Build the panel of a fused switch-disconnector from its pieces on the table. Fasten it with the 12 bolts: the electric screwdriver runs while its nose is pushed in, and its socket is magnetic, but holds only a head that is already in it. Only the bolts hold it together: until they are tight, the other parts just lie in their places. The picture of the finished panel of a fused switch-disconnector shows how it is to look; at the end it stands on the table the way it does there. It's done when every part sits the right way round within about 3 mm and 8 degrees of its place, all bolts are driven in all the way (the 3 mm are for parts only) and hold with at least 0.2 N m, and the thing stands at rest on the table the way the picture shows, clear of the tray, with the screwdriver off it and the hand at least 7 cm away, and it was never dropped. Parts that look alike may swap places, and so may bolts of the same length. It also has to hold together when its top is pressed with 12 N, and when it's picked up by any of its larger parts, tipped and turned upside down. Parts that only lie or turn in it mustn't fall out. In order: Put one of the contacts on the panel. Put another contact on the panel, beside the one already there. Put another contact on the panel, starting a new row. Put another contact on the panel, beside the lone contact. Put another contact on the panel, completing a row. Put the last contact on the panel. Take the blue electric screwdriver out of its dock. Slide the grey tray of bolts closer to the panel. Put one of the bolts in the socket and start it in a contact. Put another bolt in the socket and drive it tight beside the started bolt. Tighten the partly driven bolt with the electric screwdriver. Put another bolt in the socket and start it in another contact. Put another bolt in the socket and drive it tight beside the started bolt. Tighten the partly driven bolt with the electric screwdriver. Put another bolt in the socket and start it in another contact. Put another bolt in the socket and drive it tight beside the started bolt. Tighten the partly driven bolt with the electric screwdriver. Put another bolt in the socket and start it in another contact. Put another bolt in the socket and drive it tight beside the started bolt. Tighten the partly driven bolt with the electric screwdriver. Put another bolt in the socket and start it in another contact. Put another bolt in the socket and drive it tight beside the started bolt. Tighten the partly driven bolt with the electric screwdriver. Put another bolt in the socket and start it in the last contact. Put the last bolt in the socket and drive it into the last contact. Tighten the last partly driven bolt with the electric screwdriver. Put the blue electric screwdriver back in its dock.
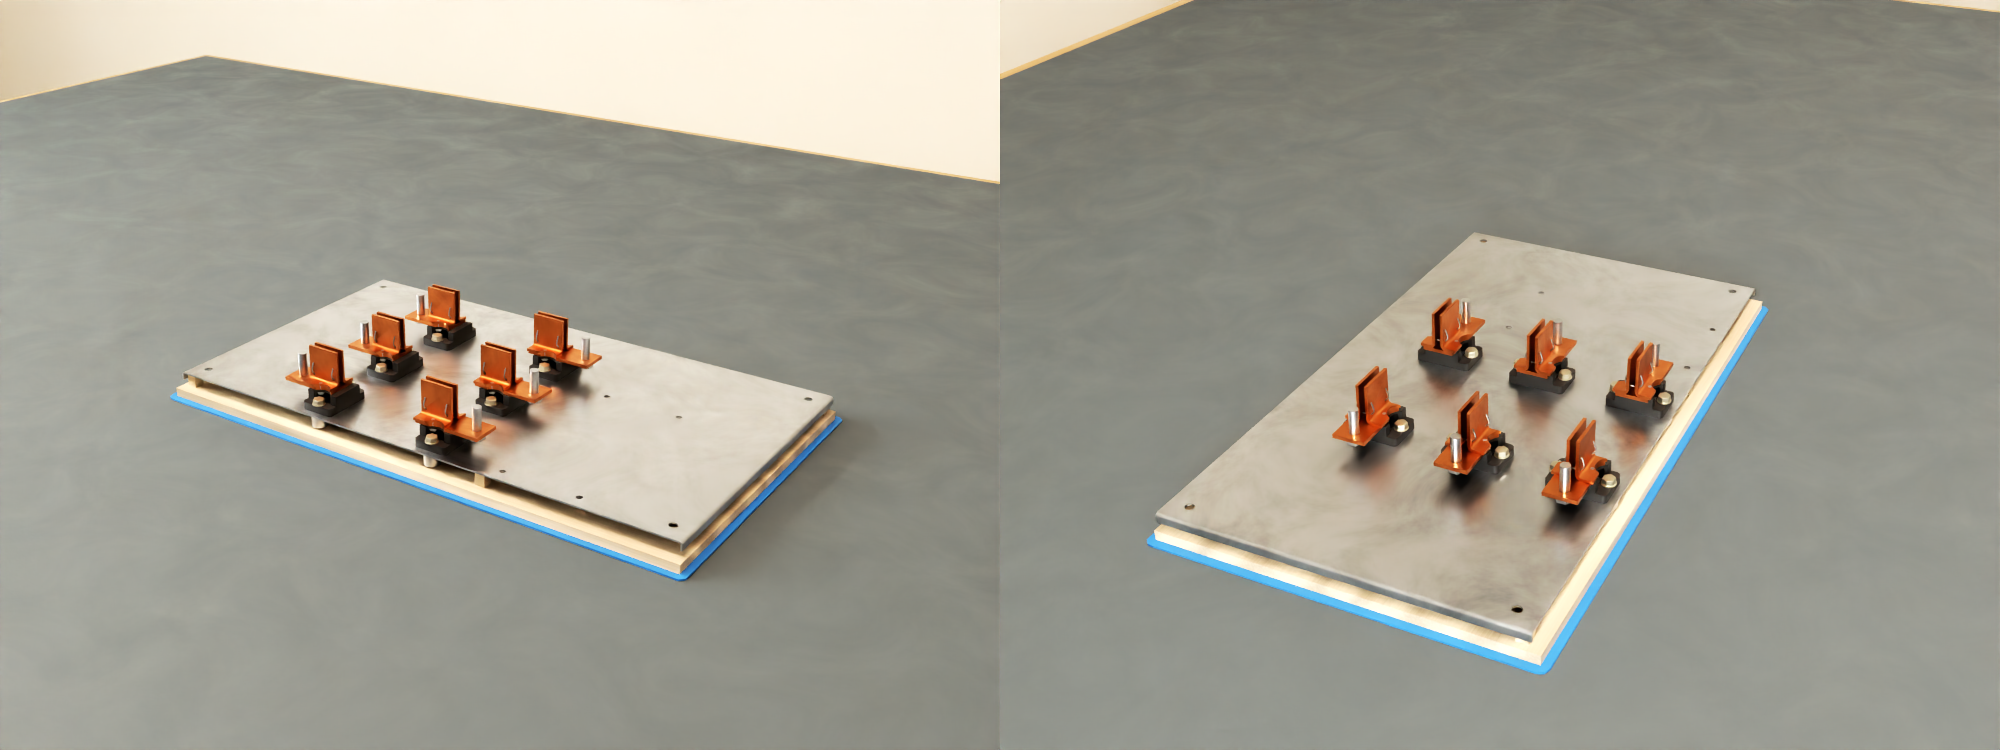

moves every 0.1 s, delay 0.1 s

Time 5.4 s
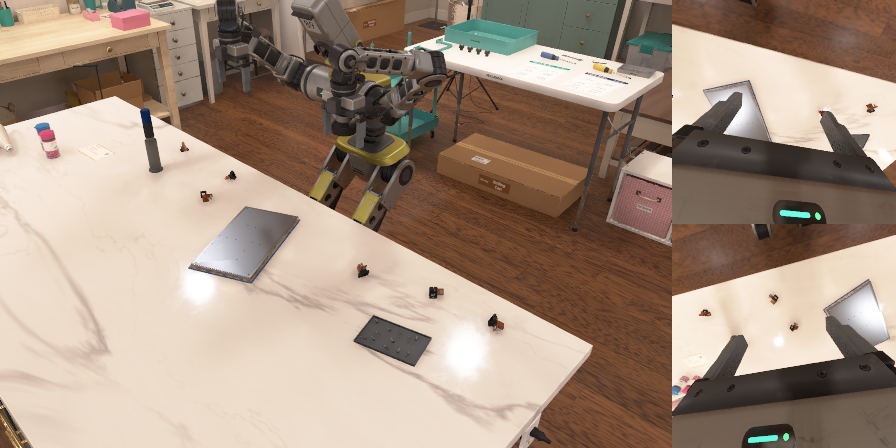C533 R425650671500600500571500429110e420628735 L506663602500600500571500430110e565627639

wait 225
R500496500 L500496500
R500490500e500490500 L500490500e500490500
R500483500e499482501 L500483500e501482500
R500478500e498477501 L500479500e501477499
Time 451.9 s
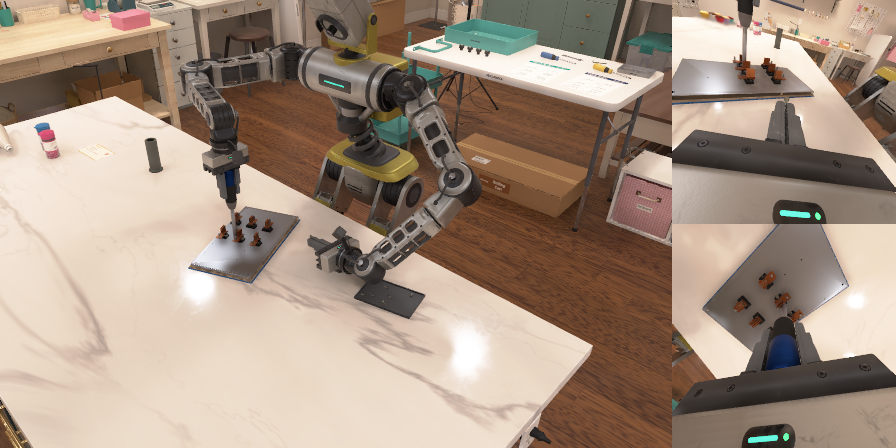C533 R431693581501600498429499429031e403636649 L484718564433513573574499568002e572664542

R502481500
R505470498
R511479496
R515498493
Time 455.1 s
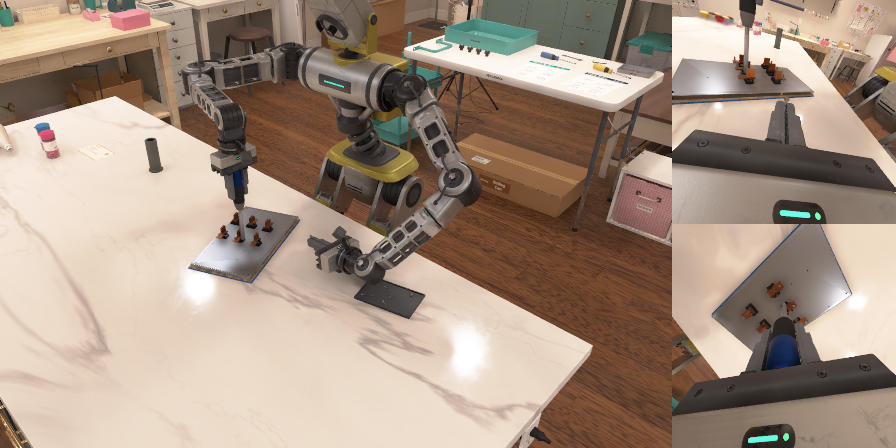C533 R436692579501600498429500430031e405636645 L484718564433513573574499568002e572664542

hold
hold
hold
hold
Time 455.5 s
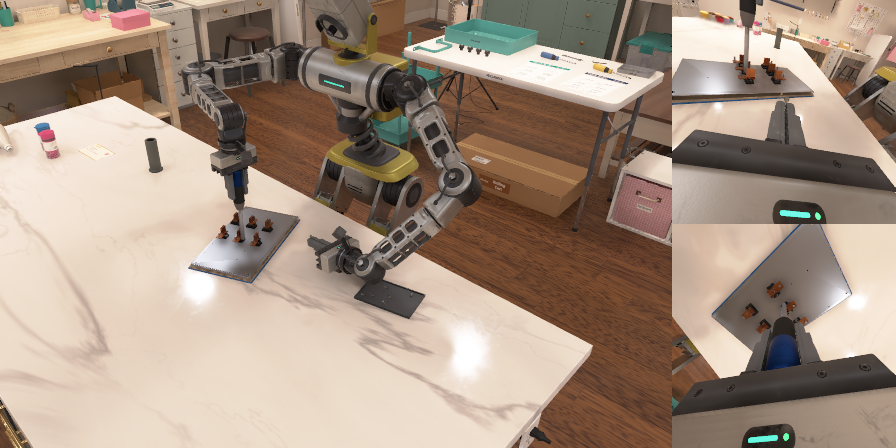C533 R437692579501600498429500430031e405636645 L484718564433513573574499568002e572664542

hold
R500502500
R500504500
R500505500
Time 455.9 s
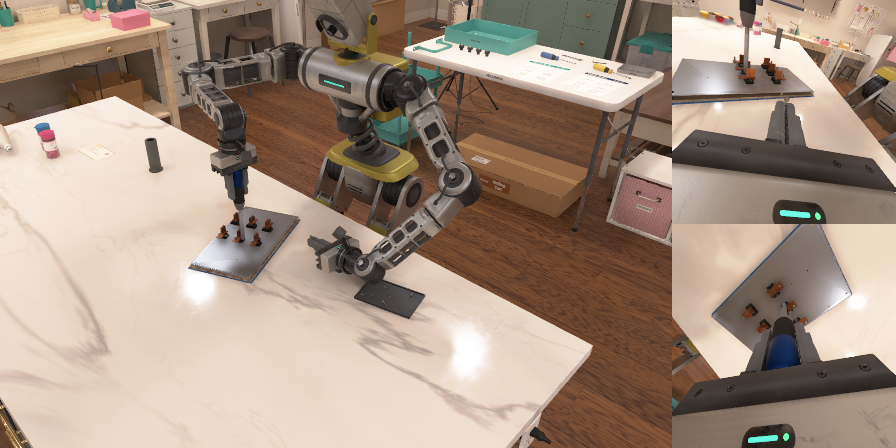C533 R437692579501600498429499430031e405636645 L484718564433513573574500568002e572664542

R501505500
R501505500
hold
R501504500
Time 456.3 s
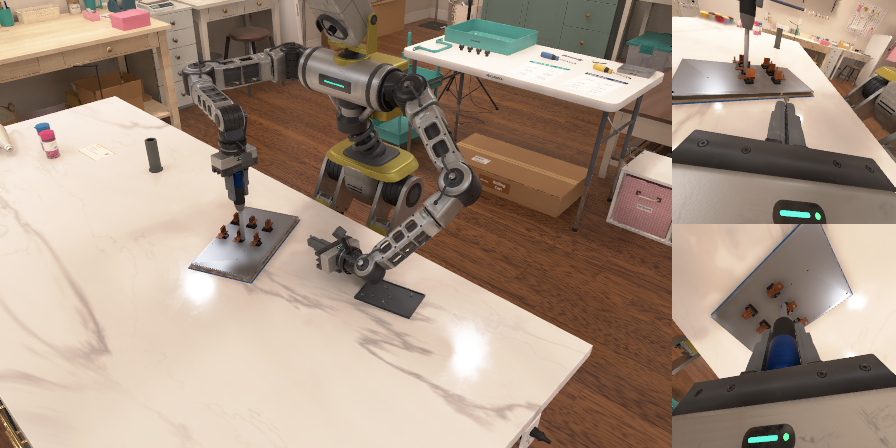C533 R437693579500600498429499430031e405636645 L484718564433513573574500568002e572664542

hold
hold
hold
hold
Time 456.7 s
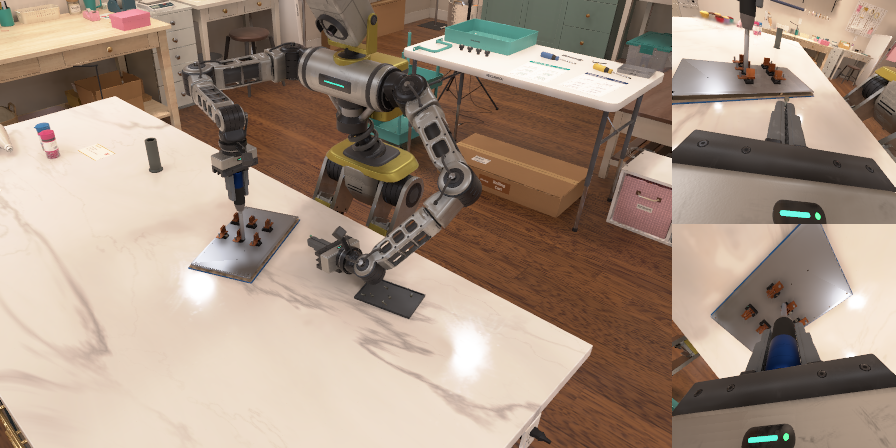C533 R437693579500600498429499430031e405636645 L484718564433513573574500568002e572664542

hold
hold
R500504501
hold
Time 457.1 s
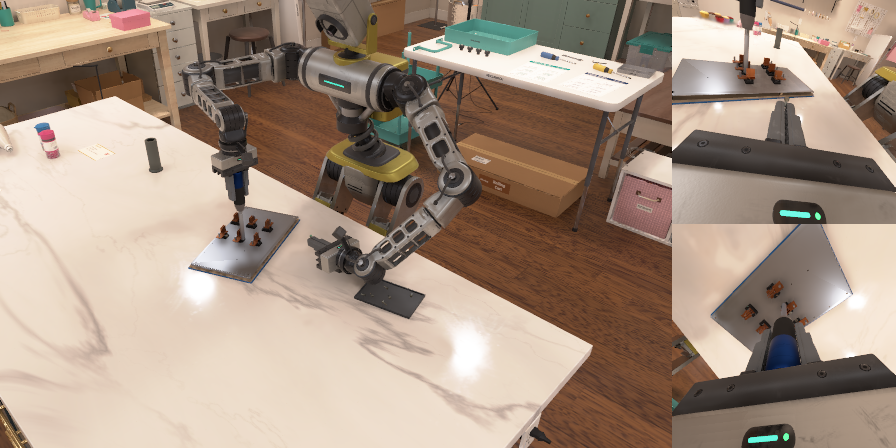C533 R437693579500600498429499430031e405636645 L484718564433513573574500568002e572664542

R501504500
R501504500
hold
R500504500
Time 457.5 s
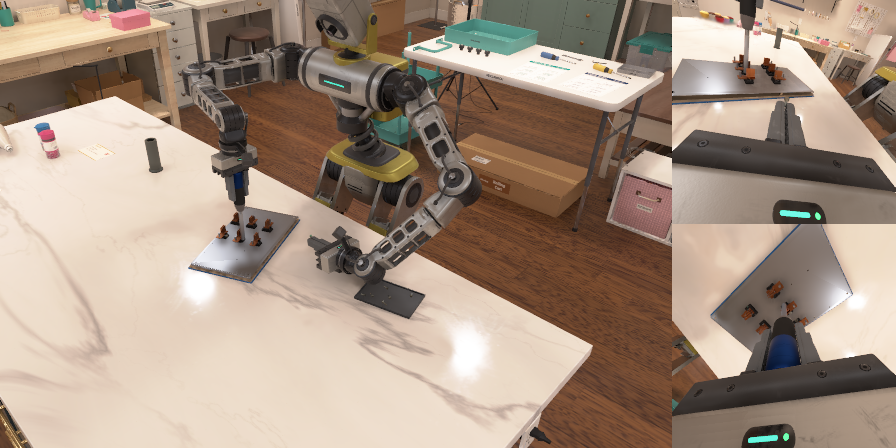C533 R437693579500600498429499430031e405637645 L484718564433513573574500568002e572664542

R500505500
hold
R500504500
hold
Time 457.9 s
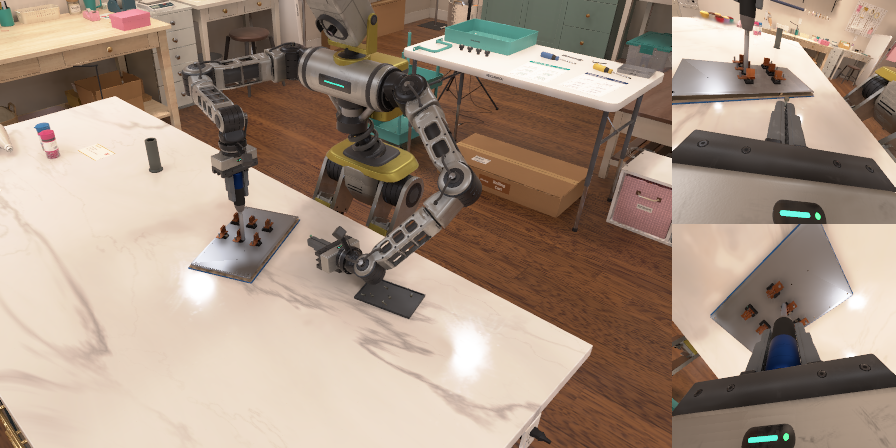C533 R437693579500600498429499430031e405637645 L484718564433513573574500568002e572664542

hold
hold
hold
R500503500
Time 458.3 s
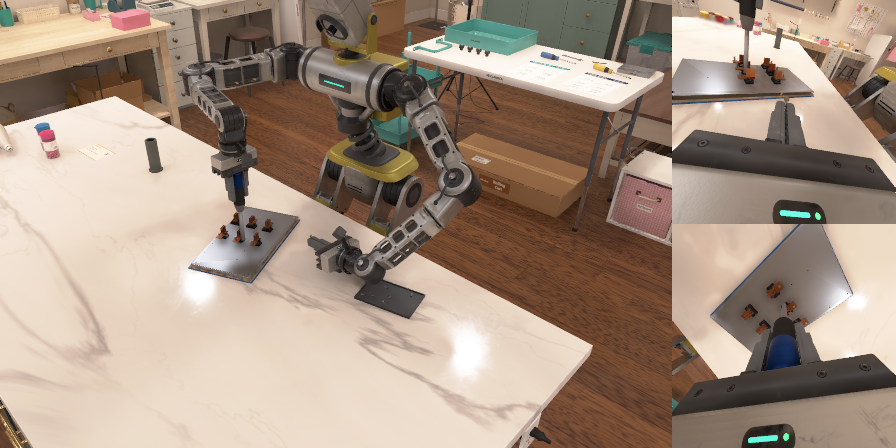C533 R437693579501600498429499429031e405637645 L484718564433513573574500568002e572664542

hold
hold
hold
R500502500
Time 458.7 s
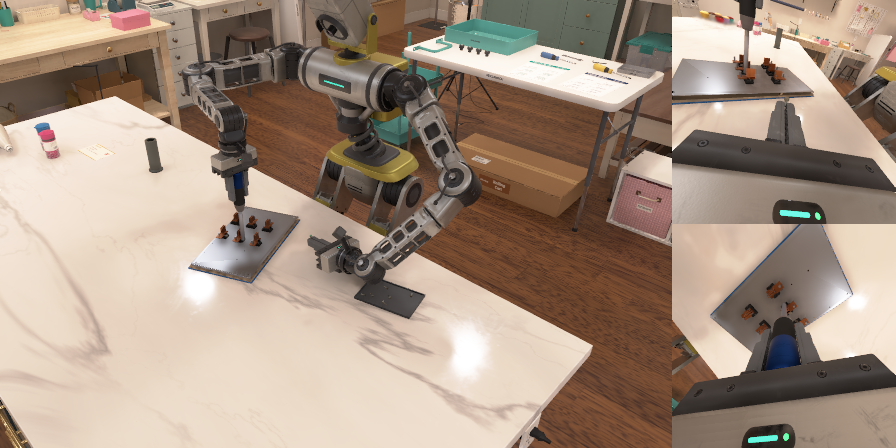C533 R437693579501600499429499429031e405637645 L484718564433513573574500568002e572664542

R500501500
R500500500
R500500500
R500500500
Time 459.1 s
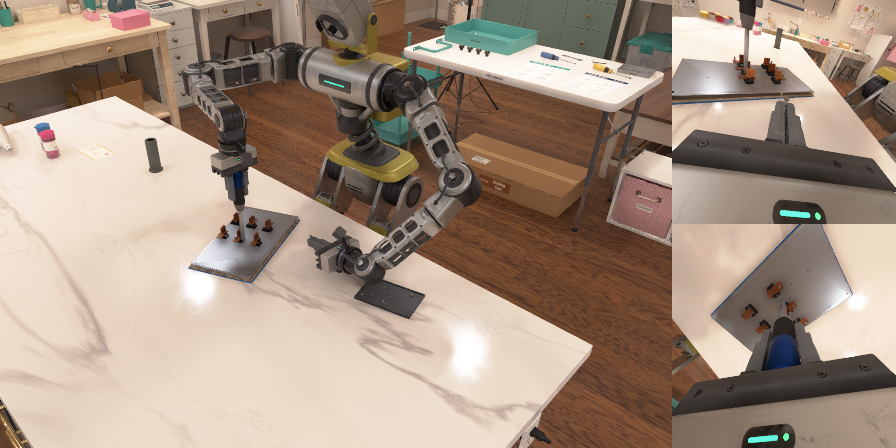C533 R437693579501600499429499429031e405637645 L484718564433513573574499568002e572664542

hold
hold
hold
hold
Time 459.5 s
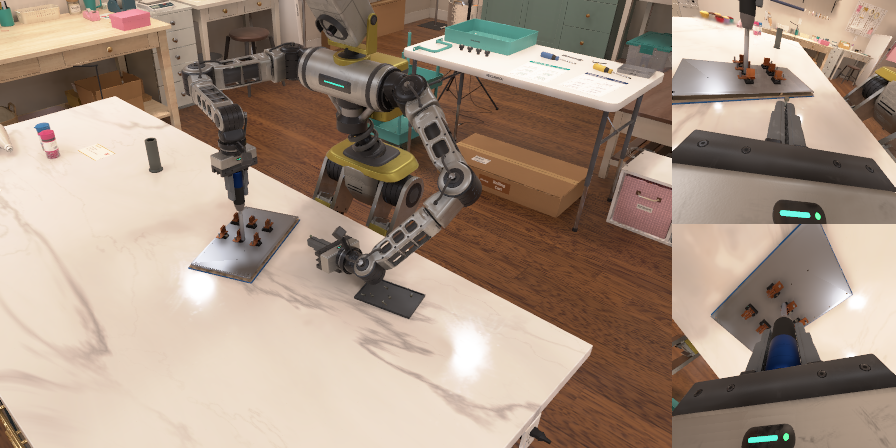C533 R437693579501600499429499429031e405636645 L484718564433513573574499568002e572664542

hold
hold
hold
hold
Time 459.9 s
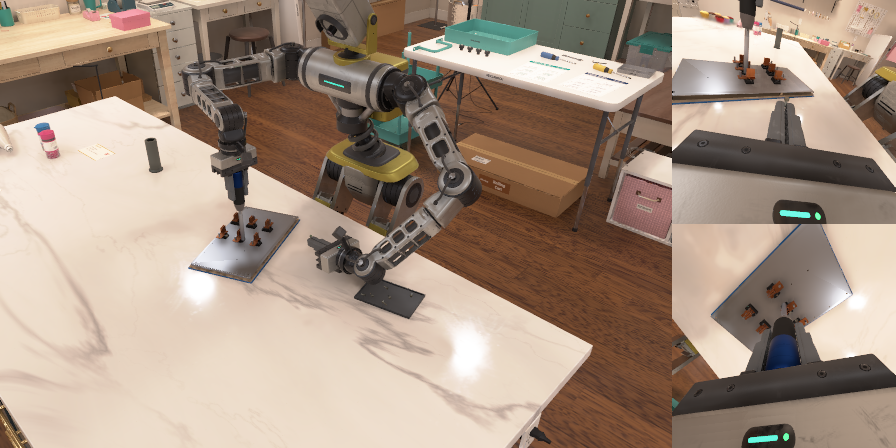C533 R437693579501600499429500429031e405636645 L484718564433513573574499568002e572664542

hold
hold
hold
hold
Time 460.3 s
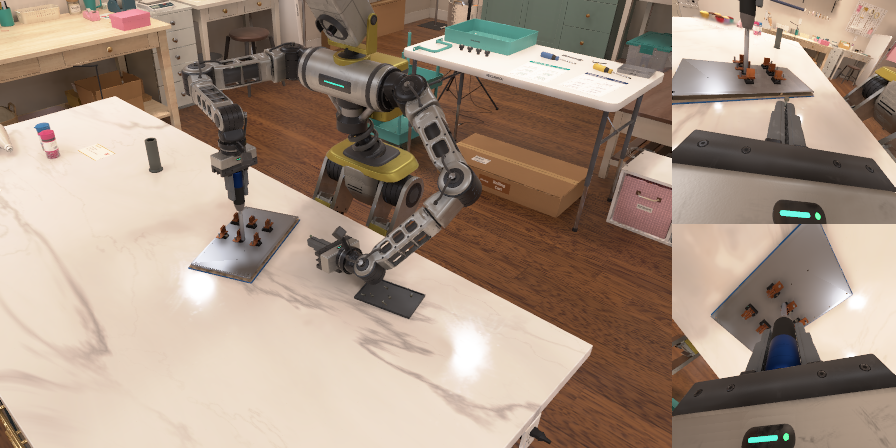C533 R437693579501600499429500430031e405636645 L484718564433513573574499568002e572664542

hold
hold
hold
hold
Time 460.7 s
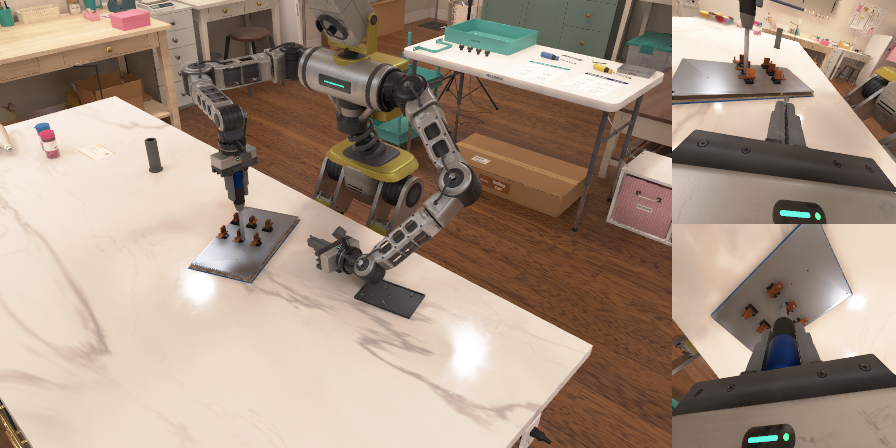C533 R437693579501600499429499430031e405636645 L484718564433513573574499568002e572664542

hold
hold
hold
hold
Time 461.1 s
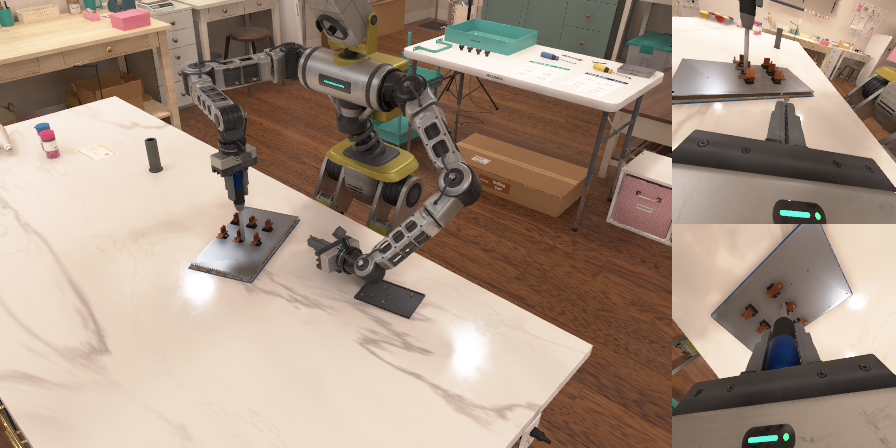C533 R437693579501600499429499430031e405636645 L484718564433513573574499568002e572664542

hold
hold
hold
hold
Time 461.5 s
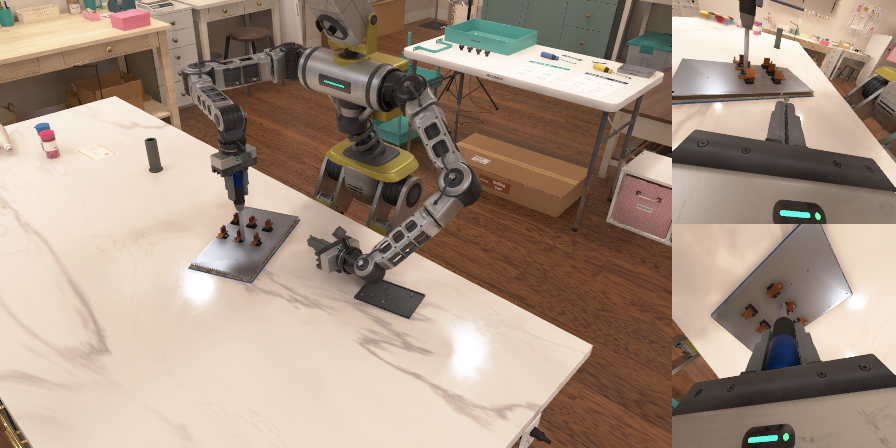C533 R437693579501600499429499430031e405636645 L484718564433513573574499568002e572664542

hold
hold
hold
hold
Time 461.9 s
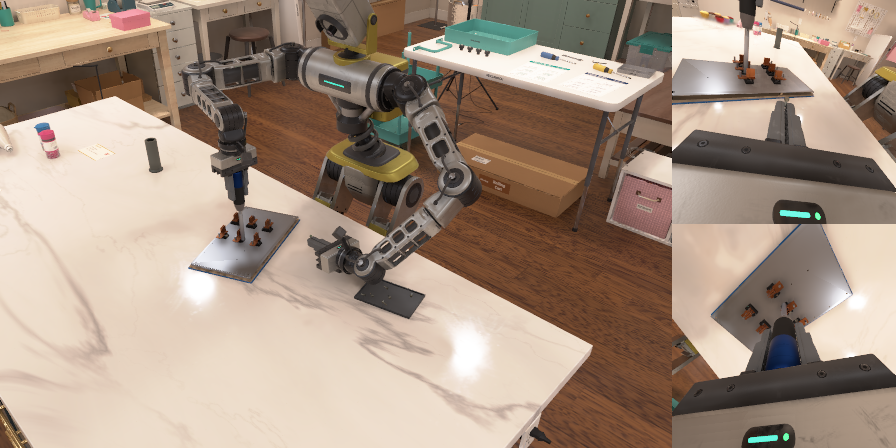C533 R437693579501600499429499430031e405636645 L484718564433513573574499568002e572664542

hold
hold
hold
hold
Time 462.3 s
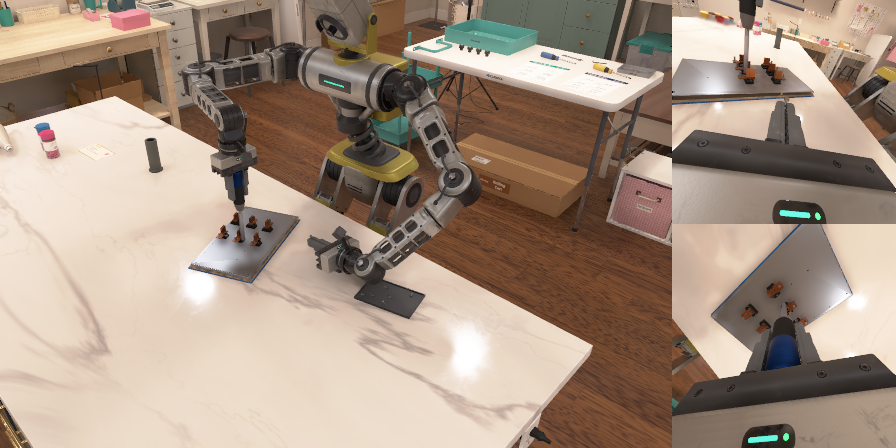C533 R437693579501600499429499430031e405636645 L484718564433513573574499568002e572664542

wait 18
R500497500
R500492501
R501482501500499500500
R503473500500497500500
R511469496500487500500
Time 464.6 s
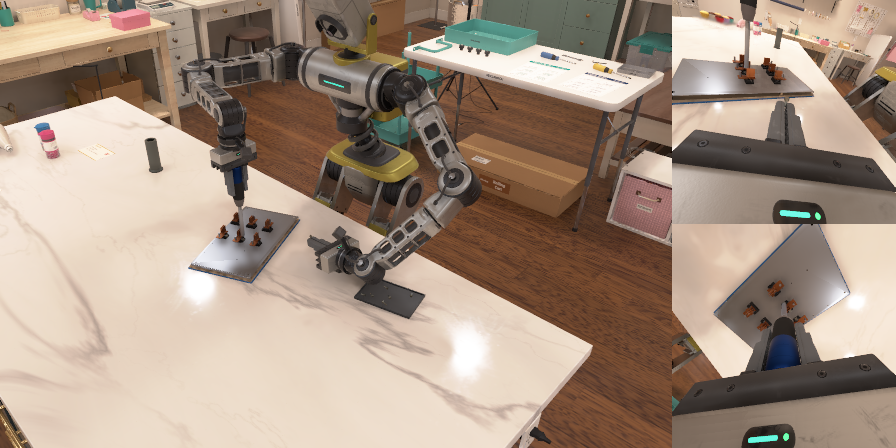C533 R437688579501600498430500429031e404635645 L484718564433513573574499568002e572664542

R521467493500475500500
R529471491501467500500
R532476489500464500500
R533482487500464500500
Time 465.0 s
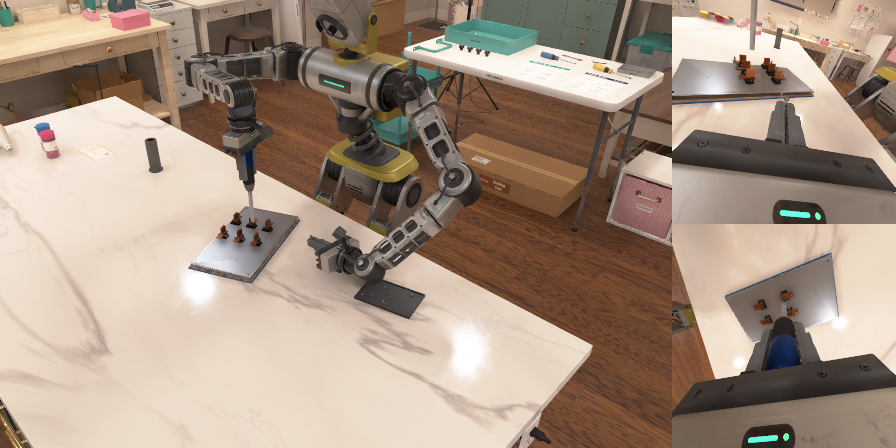C533 R446675576501600500462500408031e408629640 L484718564433513573574499568002e572664542

R533485487500464500500
R534489486500463500500
R534492486500463500500
R533497486500463500500
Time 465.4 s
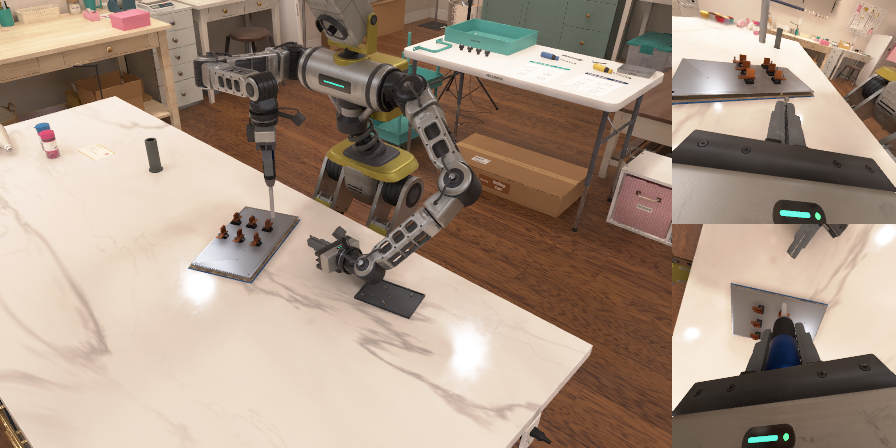C533 R461670571501600501515500401031e417626630 L484718564433513573574499568002e572664542

R531501486499463500500
R532504487499463499500
R533507488500464499500
R529510489500469500500
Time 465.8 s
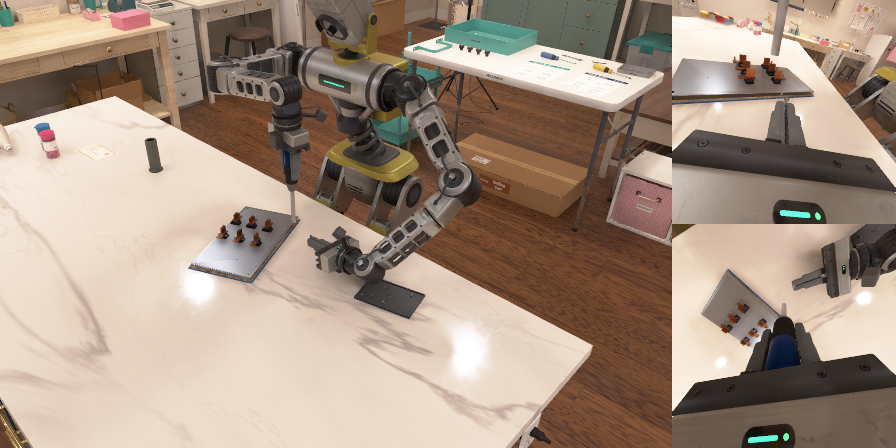C533 R475671565501600501565500424031e428626621 L484718564433513573574499568002e572664542

R521513491500476500500
R511513495500486500500
R504511499500494500500
R501506500
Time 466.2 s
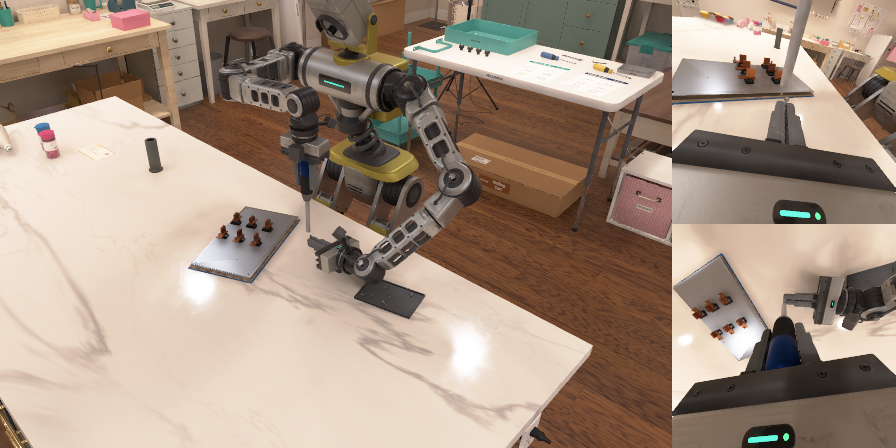C533 R483676562501600502585500447031e436629616 L484718564433513573574499568002e572664542

hold
hold
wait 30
R500500502
R500501504
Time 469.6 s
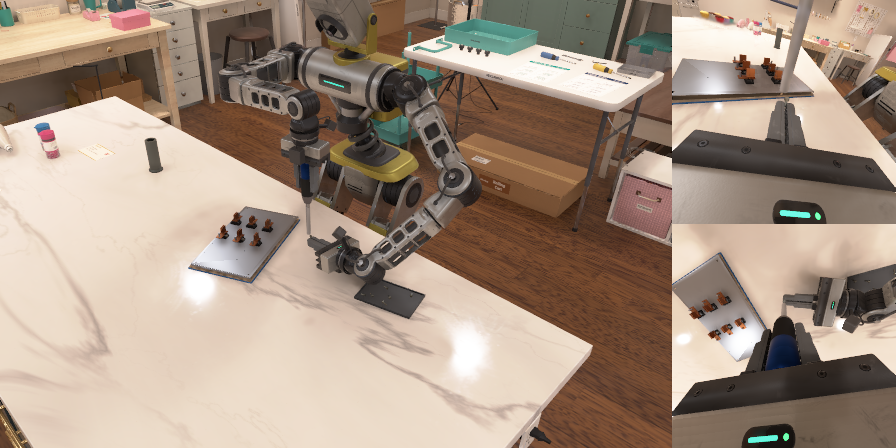C533 R483677562501600502585500447031e436629616 L484718564433513573574499568002e572664542

R501502504
R502502503
R502501502
R501501502
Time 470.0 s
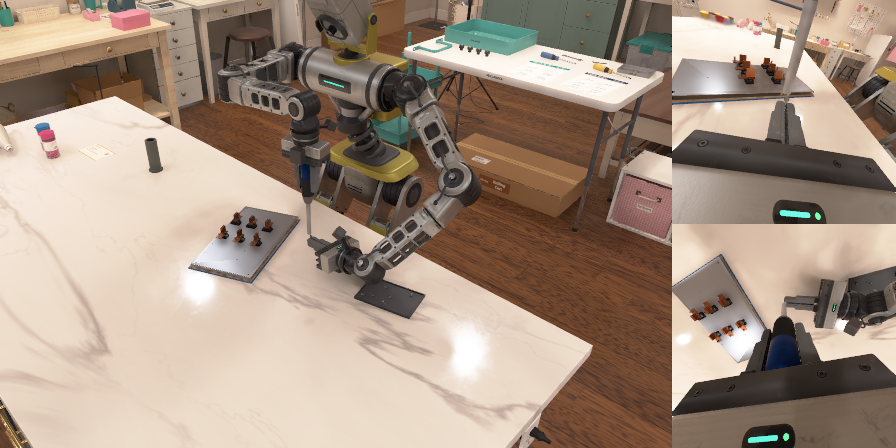C533 R483678564501600501585500447031e435630616 L484718564433513573574499568002e572664542

R501501501
R501502500
hold
R501501499 L500499500
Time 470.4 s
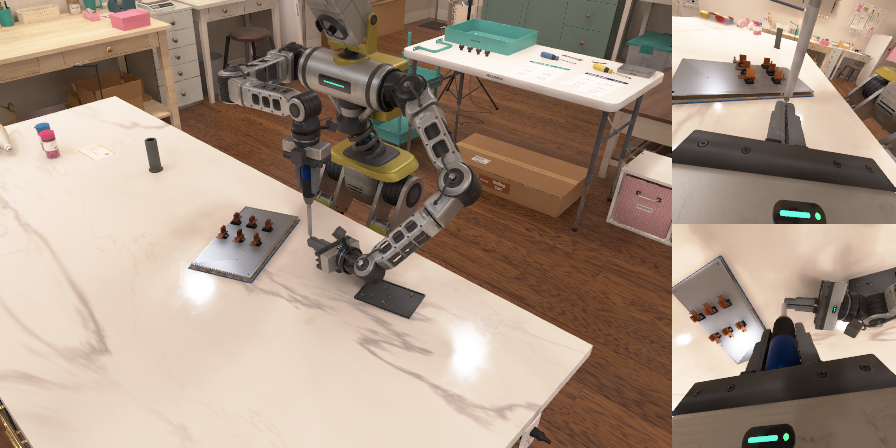C533 R484679564501600502585500447031e435630616 L484718564433513573574499568002e572664542

R502501498
R502501498
L500500499498500499500
L500500499496500497500
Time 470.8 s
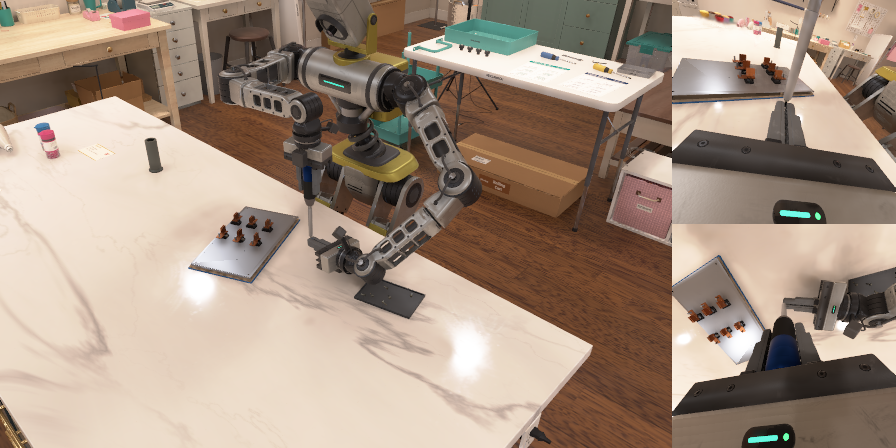C533 R484680563500600502585501447031e436631616 L484718564433513573574499568002e573664542

R500499500500514499500 L500500499494500494500
R499499501500536499500 L500500499493500494500e502486496
R499500501499550499500 L500500499495500496500
R500500501500553499500
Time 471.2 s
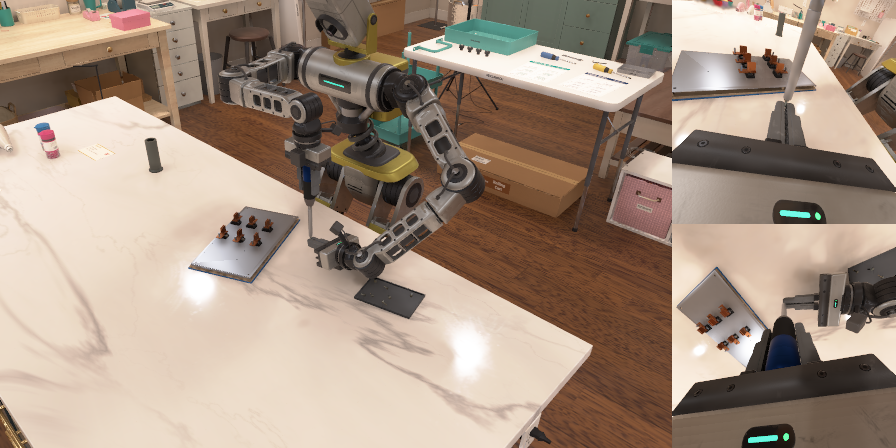C533 R484680563501600501570501428031e435630616 L484718564434523572574500568002e574660541

R500500501500554500500
R500500501500554500500
R500500502500554500500
R500501501500554500500
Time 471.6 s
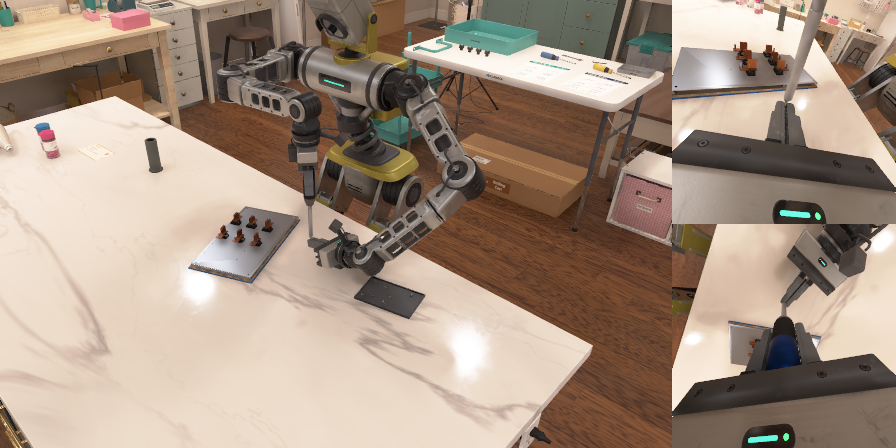C533 R484680564502600500497500400031e434630617 L484718564435526571574500568002e574659541

R500501501500554500500
R500501501501554500500
R501501501501537500500
R501501500500511500500
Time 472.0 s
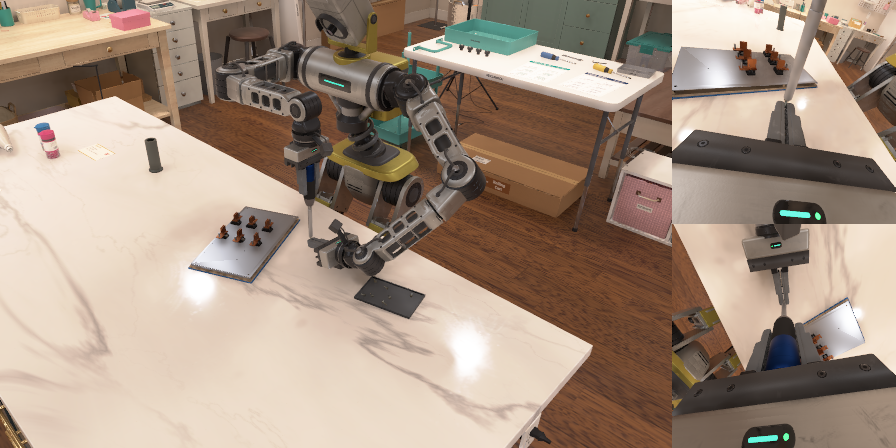C533 R484680564501600499426500432031e433629617 L484718564435526571574500568002e574659541

R501500500500494499500 L500499499
R501499500500489499500
R501500500500490499500
R500500500500492499500
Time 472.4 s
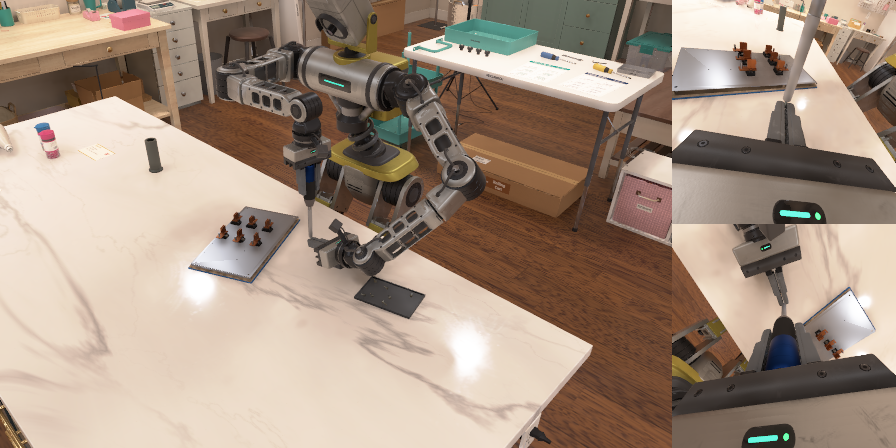C533 R484680564501600498424499435031e433628617 L484718564435526571574500568002e574659541

hold
R500500500
hold
hold
hold
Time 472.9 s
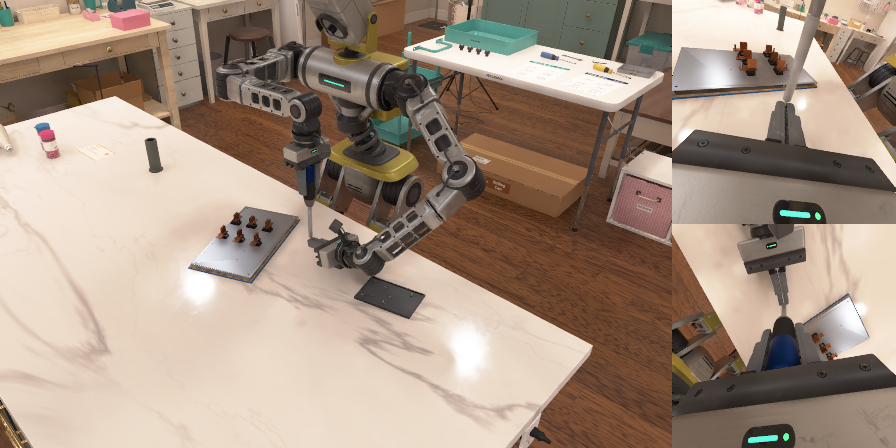C533 R484680564501600498429499430031e433629617 L484718564435526571574500568001e574659541

hold
hold
hold
L500500500500500500514
L500500500500500500509
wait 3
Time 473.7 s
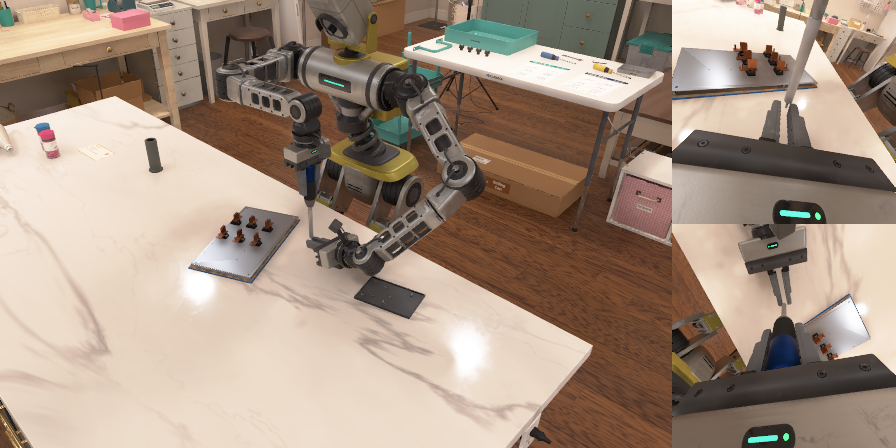C533 R484681564502600498429500430031e433629617 L484718564435526571574500568010e574658541

hold
hold
hold
hold
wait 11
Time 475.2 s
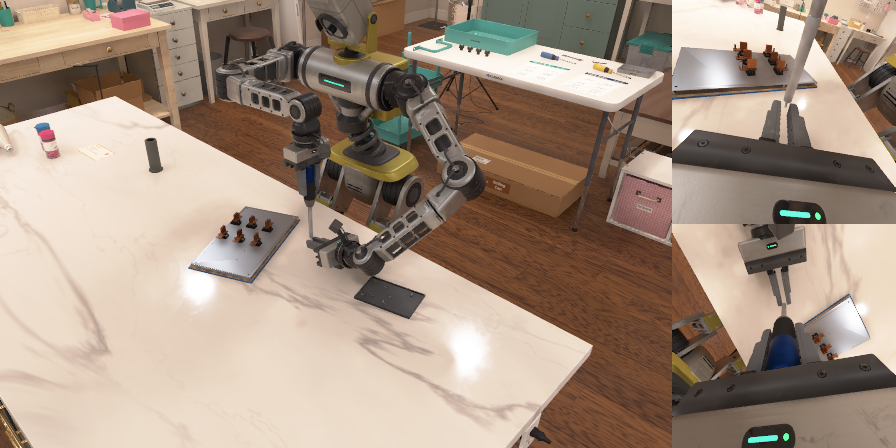C533 R484681564502600498429500430031e433629617 L484718564435526571574500568010e574659541

hold
hold
hold
hold
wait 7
